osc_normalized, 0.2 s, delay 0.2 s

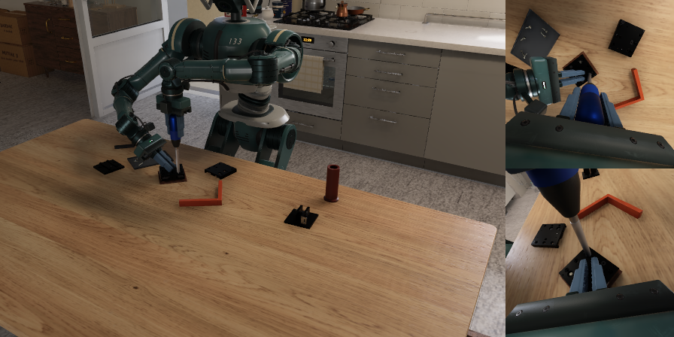R 424 -5 803, -12 78 -61, 99 16 1, 9. L 417 25 936, 1 0 -100, 3 100 0, 35. Base. Camera 1525 1064 1551, -74 -49 -45, -55 83 0

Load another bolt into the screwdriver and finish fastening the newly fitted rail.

[0.001, 0.000, 0.006, 0.000, 0.000, 0.000, 0.83, -0.001, -0.001, 0.014, -0.001, 0.005, -0.004, 1.00, 0.000, 0.000, 0.000]
